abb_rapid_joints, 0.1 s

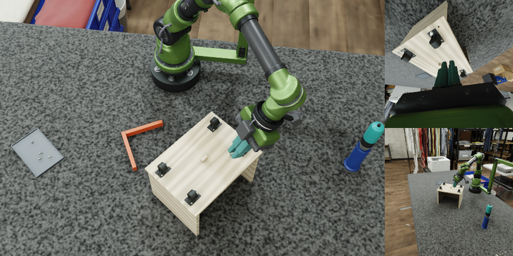R joints -53 30 -21 74 -45 100 63, 408 222 233, 17 -39 -90, 84 54 -8, 6. Camera 894 192 1108, -52 -8 -85, -13 99 -1
MoveAbsJ [-53.4,30.3,-21.0,74.2,-45.3,99.7,62.5], vmax, fine, tool0;
g_MoveTo 6.0;

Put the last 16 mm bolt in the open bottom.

MoveAbsJ [-53.8,29.0,-15.8,74.7,-42.9,100.1,73.7], vmax, fine, tool0;
g_MoveTo 0.0;
